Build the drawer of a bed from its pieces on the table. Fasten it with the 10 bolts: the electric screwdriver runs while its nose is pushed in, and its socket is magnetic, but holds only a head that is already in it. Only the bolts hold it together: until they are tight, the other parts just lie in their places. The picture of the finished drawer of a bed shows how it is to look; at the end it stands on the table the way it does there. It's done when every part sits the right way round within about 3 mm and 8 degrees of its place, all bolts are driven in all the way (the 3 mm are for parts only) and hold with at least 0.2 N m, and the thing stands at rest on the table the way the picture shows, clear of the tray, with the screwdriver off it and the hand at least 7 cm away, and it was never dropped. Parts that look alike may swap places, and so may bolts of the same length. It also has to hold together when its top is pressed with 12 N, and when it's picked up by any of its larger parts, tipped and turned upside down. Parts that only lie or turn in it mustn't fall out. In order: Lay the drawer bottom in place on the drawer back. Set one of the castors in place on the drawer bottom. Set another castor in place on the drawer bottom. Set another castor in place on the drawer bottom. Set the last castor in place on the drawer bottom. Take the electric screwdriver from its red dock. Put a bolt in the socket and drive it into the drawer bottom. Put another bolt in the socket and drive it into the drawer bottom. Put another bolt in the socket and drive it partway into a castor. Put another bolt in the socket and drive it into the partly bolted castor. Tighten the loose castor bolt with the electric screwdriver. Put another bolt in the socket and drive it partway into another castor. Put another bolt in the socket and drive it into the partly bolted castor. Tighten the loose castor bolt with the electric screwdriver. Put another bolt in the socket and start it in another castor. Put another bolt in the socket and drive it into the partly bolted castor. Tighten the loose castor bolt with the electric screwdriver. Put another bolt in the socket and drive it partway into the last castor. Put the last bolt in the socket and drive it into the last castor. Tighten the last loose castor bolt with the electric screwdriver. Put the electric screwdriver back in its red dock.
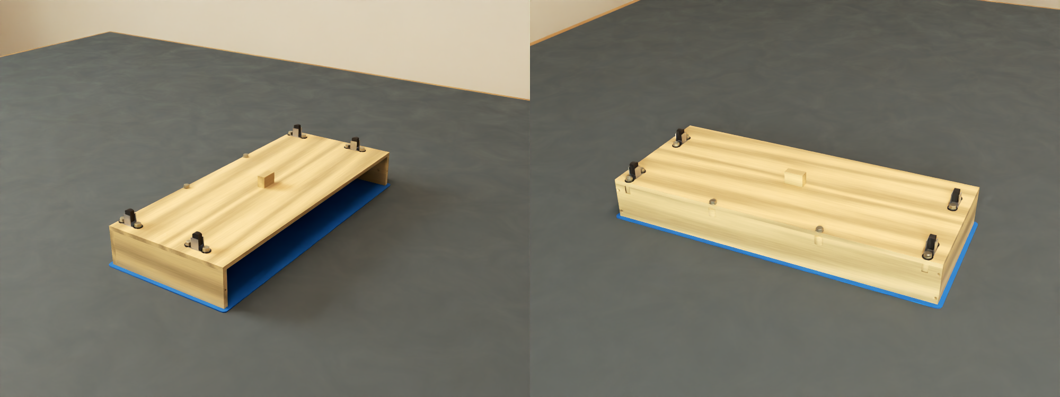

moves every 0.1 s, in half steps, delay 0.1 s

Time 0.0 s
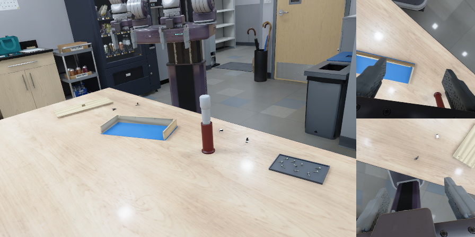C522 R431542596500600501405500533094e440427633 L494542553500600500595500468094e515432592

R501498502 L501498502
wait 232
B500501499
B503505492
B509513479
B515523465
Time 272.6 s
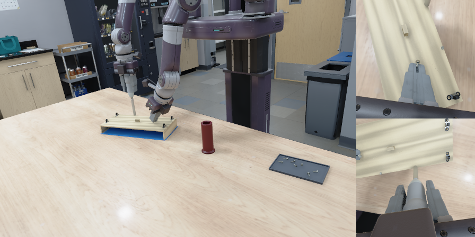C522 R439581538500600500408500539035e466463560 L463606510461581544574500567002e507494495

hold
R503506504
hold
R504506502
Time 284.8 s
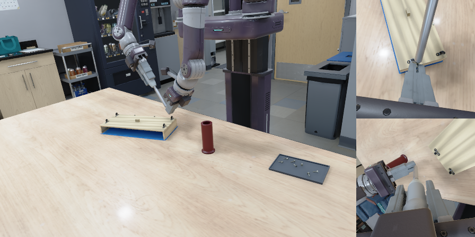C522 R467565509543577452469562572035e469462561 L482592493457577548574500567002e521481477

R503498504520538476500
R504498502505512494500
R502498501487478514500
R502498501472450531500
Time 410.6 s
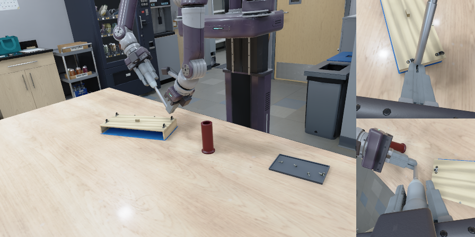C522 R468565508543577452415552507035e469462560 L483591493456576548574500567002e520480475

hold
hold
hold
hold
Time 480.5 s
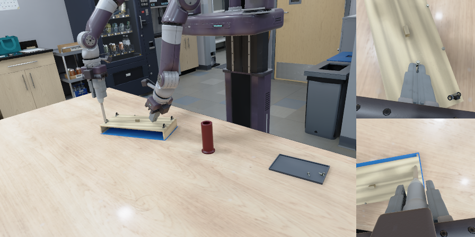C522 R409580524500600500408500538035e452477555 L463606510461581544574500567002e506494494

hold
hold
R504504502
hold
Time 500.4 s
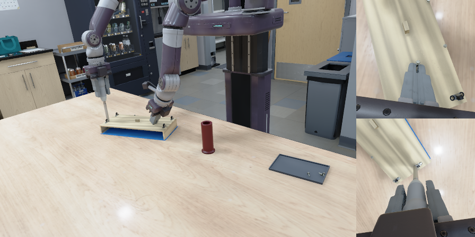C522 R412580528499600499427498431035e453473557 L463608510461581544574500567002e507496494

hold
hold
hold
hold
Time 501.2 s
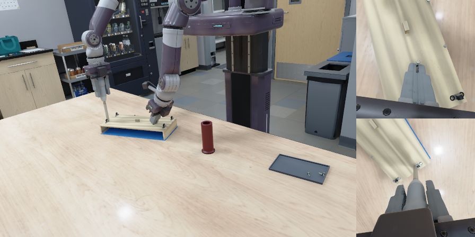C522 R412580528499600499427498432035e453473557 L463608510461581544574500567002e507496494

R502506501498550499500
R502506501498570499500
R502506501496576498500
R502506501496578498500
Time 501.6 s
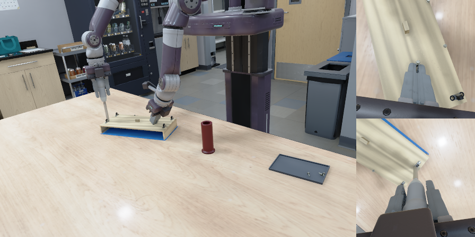C522 R411581528499600499407498465035e452474557 L463608510461581544574500567002e507496494

R502506501499578497500
R502506501499576497500
R504506502498576499500
R501504503498556499500
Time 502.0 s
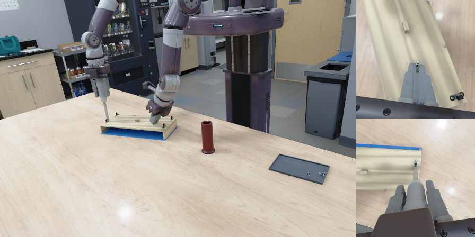C522 R411581528499600499402499522035e452474557 L463608510461581544574500567002e507496494

R502506501498526499500
R502506501
R504508502
hold
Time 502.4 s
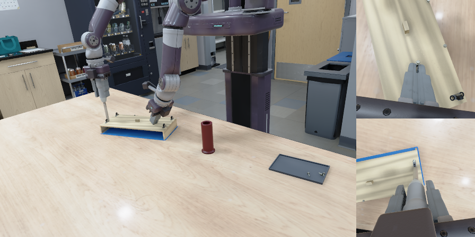C522 R411581528499600499408500540035e452475557 L463608510461581544574500567002e507496494

hold
hold
R504508502
hold
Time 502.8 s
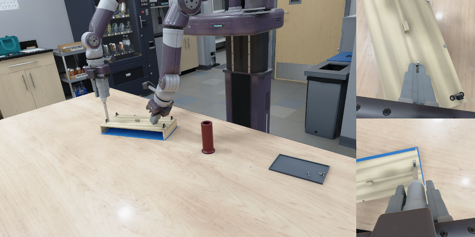C522 R411581528499600499408500540035e452475557 L463608510461581544574500567002e507496494

hold
hold
R504508502
hold
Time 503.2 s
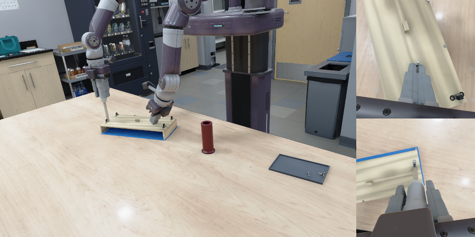C522 R411582528499600499408499540035e452475557 L463608510461581544574500567002e507496494

R504508502498502499500
hold
hold
hold
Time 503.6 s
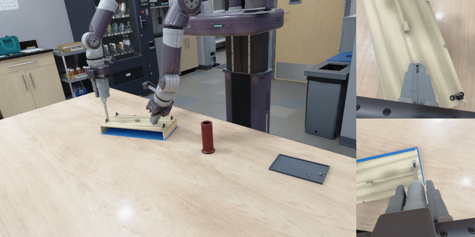C522 R411582528499600498409499540035e452475557 L463608510461581544574500567002e507496494

hold
hold
R504508502500502500500
hold
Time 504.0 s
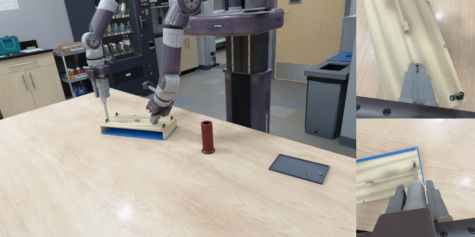C522 R411582528499600498409500541035e452475557 L463608510461581544574500567002e507496494

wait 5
R504510502
hold
R504508502500502500500
hold
hold
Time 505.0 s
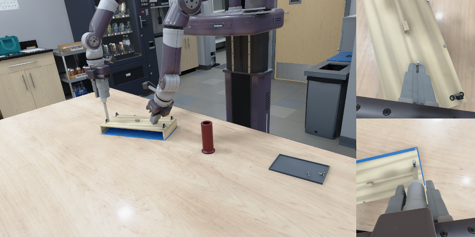C522 R411582528499600499409499542035e452475557 L464608510461581544574500567002e507496494

hold
hold
hold
R504510502
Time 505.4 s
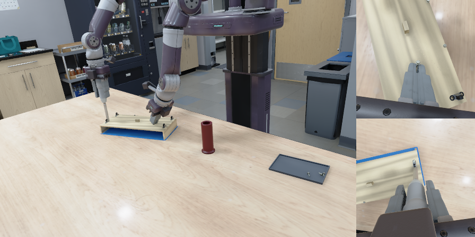C522 R411582528499600499409499542035e452475557 L464608510461581544574500567002e507496494

R504510502498502499500
R504508502
hold
hold
hold
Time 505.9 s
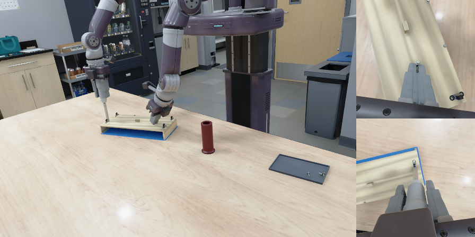C522 R411582528499600499409500542035e452475557 L464608510461581544574500567002e507496494

R504510502
hold
R504508502
hold
R504508502500502500500
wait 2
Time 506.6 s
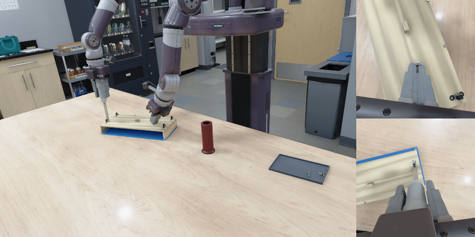C522 R411582528499600499410500543035e452475557 L464608510461581544574500567002e507496494

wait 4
Re488498492
hold
hold
hold
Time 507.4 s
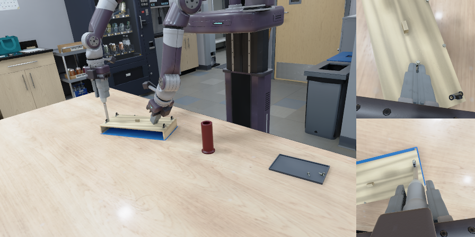C522 R411582528499600499410500543035e451474556 L464608510461581544575499567002e507497494

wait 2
R504506502 L503502499
R503504499 L503504499
R503500499
R502498501
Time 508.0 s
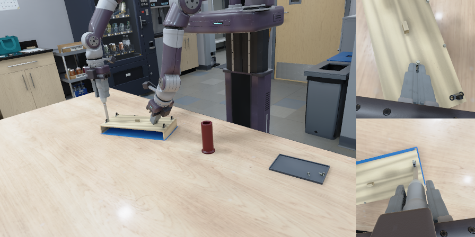C522 R411582528499600499410500543035e451474556 L464608510461581544575500567002e507497494

R504492502
R503486504
R503478504
R503472504
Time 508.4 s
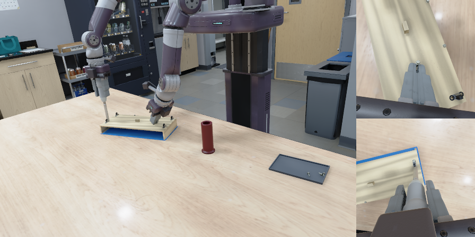C522 R411581528499600498410500543035e451472556 L464608510461581545575499567002e507497494

R504482502
hold
hold
hold
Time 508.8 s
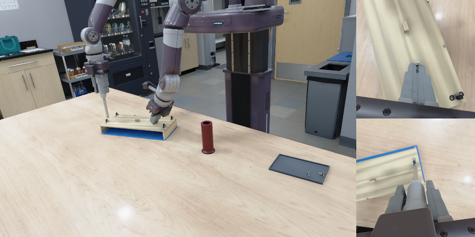C522 R411577529499600498410500543035e451469557 L464608510461581544575499567002e507497494

hold
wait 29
R508494497498500499500
R516488494495502496500
R534480489491508491500
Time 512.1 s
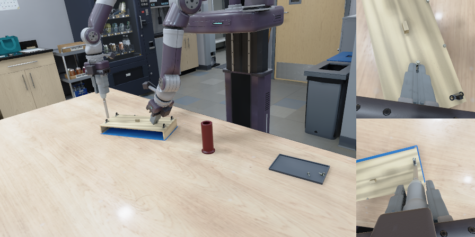C522 R411577529499600498410500543035e451469557 L464608510461581544575499567002e507497494

R553472485486512487500 L500500500
R568466481482514483500 L503490499
R577462481479514479500 L504476495
R584460482478516476500 L512464488498500499500
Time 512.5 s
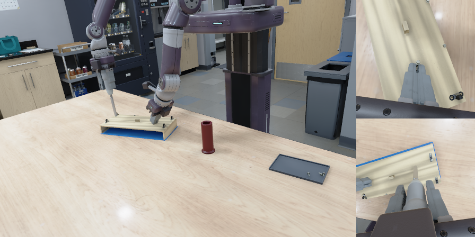C522 R422572525508599488414513550035e454462558 L464608510461581544575499567002e507496494

R587460484479518475500 L523456480495500496500
R587466484480516473500 L539456468491500491500
R582472481481514474500 L557460454486500487500
R578476479481514474500 L566464445482500483500
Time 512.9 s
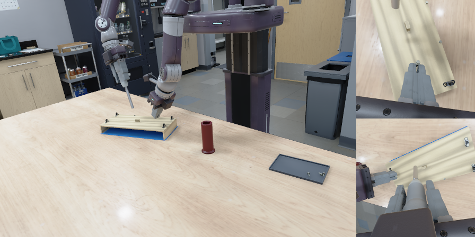C522 R440565521522593471425535556035e459454561 L468600505464584541574500567002e508485491

R577476477482516472500 L568466439478500481500
R573482477484514473500 L562472447478502481500
R570490478486510474500 L546478462480502482500
R554500479490506480500 L526486481484500486500
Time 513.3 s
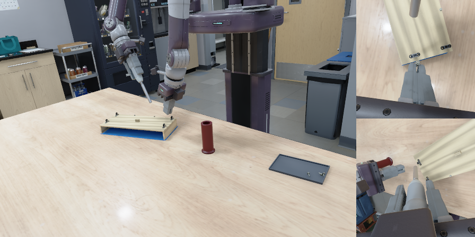C522 R456560516535583457440556558035e463452562 L482592493474593528574500567002e512472487

R539512478494504489500 L505492498491500491500
R526516483 L496496509
R514512489 L494498513
R509508495 L498498510
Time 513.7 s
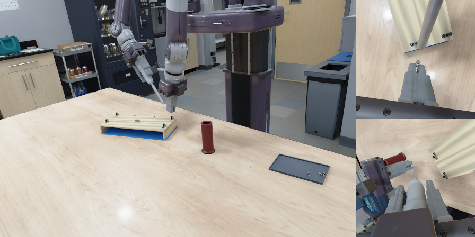C522 R465563511542577452448564557035e464456559 L484591491481596521574500567002e511468489

L500498504
hold
R502496501498500499500
hold
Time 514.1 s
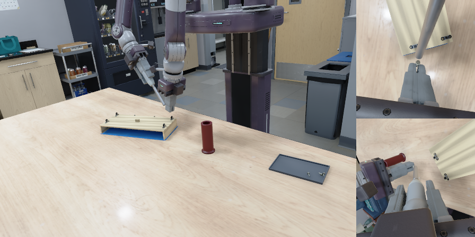C522 R465564511542577452448564557035e464457559 L483591492481596521574500567002e510468490

hold
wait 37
L503500504
L503498504
hold
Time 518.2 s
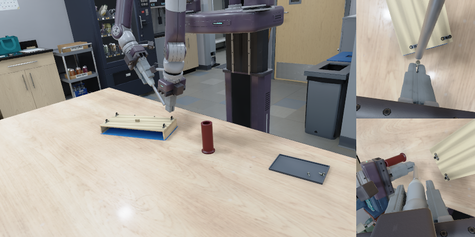C522 R465564510542576451448564556035e464457559 L483591492481596521575500567002e510468490

hold
hold
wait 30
L507498499501502498500
L518500495503504495500
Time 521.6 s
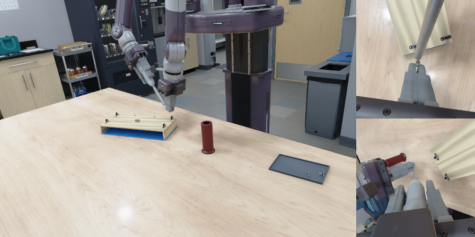C522 R465564510542576451448564556035e464457559 L483591492481596521575500567002e510468490

L534502489504508491500
L551504482507512486500
L570506473508518479500
L589508465508522477500
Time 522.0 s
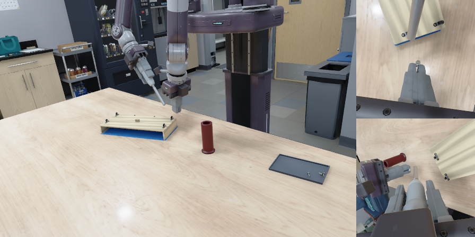C522 R465564510542576451448564556035e464457559 L491591489492596526579490561002e511469485

L598510460508522479500
L597510459506522483500
L592506459502520490500
L592502455499516497500
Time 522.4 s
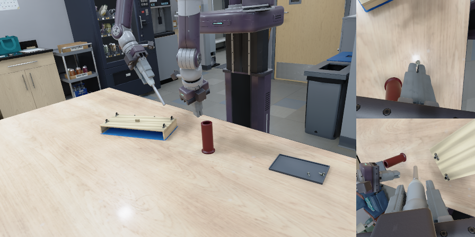C522 R465564510542576451448564556035e464457559 L512594480509595531586477546002e518472475

L590502454499512502500
L584506453501510503500
L581510450503510504500
L580510443505512504500
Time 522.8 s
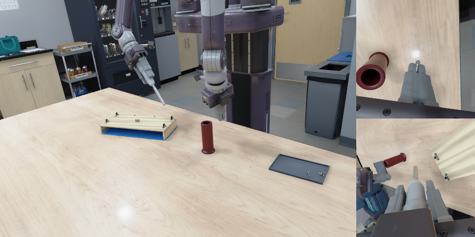C522 R466564510542576451448564556035e464457559 L530595469510594532590478538002e531472464

L580510438503514504500
L574506437497514505500
L569504433489516508500
L570504427479518508500
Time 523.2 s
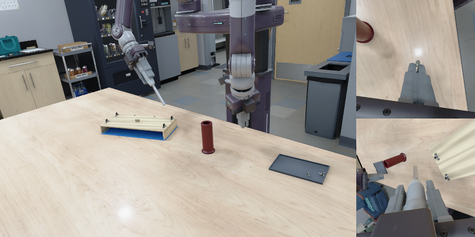C522 R466564510542577451448564556035e464457559 L547597455508595532594482529002e547475455

L569506420469518510500
L568506421460518510500
L564506430457516506500
L543502450463514503500
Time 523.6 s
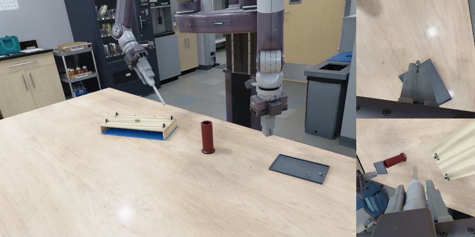C522 R466564510542577451448564556035e464457559 L562599438504600508598495519002e561474451

L525500465471510502500
L519500469473508501500
L520498472475508502500
L524500472475508502500
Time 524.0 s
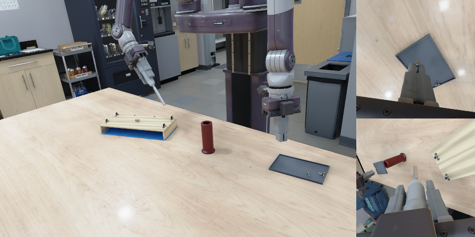C522 R466564510542577451448564556035e464457559 L568600430502599486599500512002e569476458

L532510464470510497500
L537520460467510495500
L534530465473508496500
L530538474481504498500
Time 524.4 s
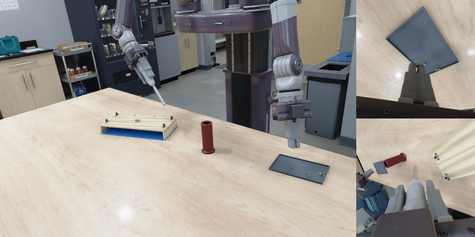C522 R466564510542577451448564556035e464457559 L575604422501594465600501505002e574486474

L521546483490502498500
L513546491
L508538497
L507528499
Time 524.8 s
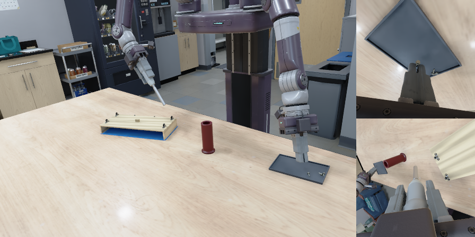C522 R466564510542577451448564556035e464457559 L579614418501592460600500503002e577500477

L505522503
L503516504
L501510503
L501506503
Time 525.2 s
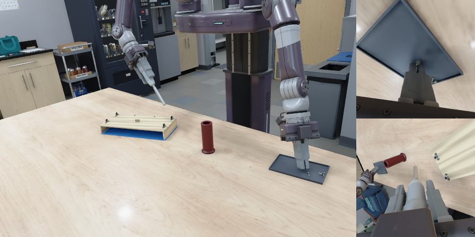C522 R466564510542577451448564556035e464457559 L580618418502592460600500503002e578506477

hold
hold
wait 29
L499500502500500500507
hold
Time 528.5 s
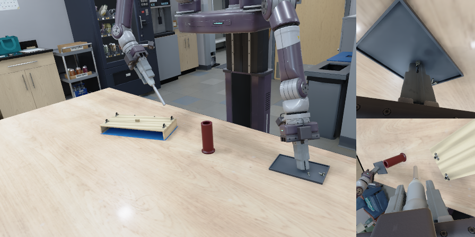C522 R466564510542577451448564556035e464457559 L580619418502592460600500503002e578506477

hold
hold
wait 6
Le500500496
Le501496487
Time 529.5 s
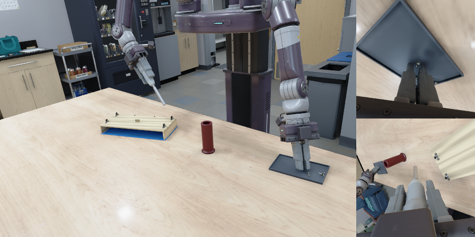C522 R466564510542577451448564556035e464457559 L580619418502592460600500503009e578506477

Le500490476
L499498502e501484470
L499494502
L504488502505500498500e499474469
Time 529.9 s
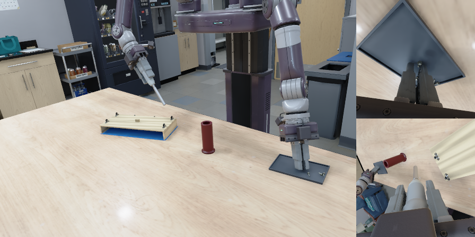C522 R466564510542576451448564556035e464457559 L579618418500592460600501503009e578505476

L503480504513500500500e500464458
L499476502524500500500e501454436
L500476504532500502500
L498476504539500503500
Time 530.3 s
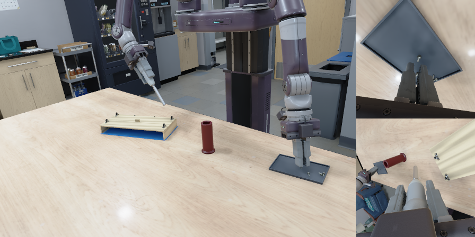C522 R466564510542577451448564556035e464457558 L579615418501596473600500503009e578498466

L498476504539500503500
L500482504530500501500
L501488503520500500500
L500494504512500499500
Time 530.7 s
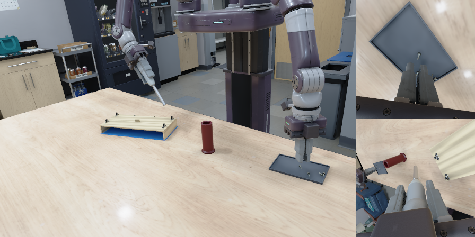C522 R466564510542577451448564556035e464457558 L579611419500600497600500503009e578495460

L501496503504500500500
hold
L501498503
hold
